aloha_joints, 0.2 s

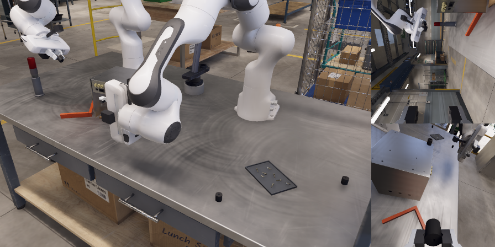R joints -4 2 -10 134 56 76 22, 523 -327 1015, -1 83 -55, 93 21 30, 18. L joints 6 38 0 106 96 87 -54, 659 93 957, 0 -100 1, 0 -1 -100, 36. Camera 1266 853 1408, -71 -51 -48, -58 81 0
[0.111, 0.667, -0.002, 1.852, 1.672, 1.516, -0.948, 0.45, -0.077, 0.040, -0.179, 2.347, 0.986, 1.325, 0.378, 0.23]

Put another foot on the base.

[0.111, 0.668, -0.002, 1.851, 1.670, 1.518, -0.949, 0.45, -0.040, 0.115, -0.134, 2.286, 1.117, 1.330, 0.428, 0.00]
